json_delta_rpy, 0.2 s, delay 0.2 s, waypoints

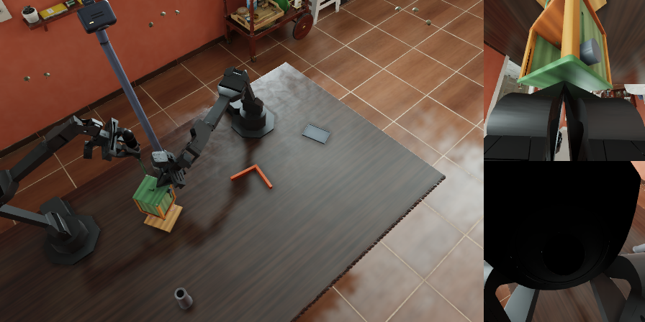R 146 -114 376, 35 58 -73, 86 -50 2, 36. L 212 -108 218, -21 -74 -64, 96 -27 -1, 0. Camera 941 -272 1317, -46 34 -82, 63 77 -3

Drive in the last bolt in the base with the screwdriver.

{"right": {"position": {"x": -0.1, "y": 0.2, "z": -5.3}, "rotation": {"roll": -0.2, "pitch": 0.0, "yaw": 0.1}, "grip": 0.48}, "left": {"position": {"x": 0.9, "y": -0.4, "z": 0.0}, "rotation": {"roll": 0.4, "pitch": -0.3, "yaw": 0.2}}}
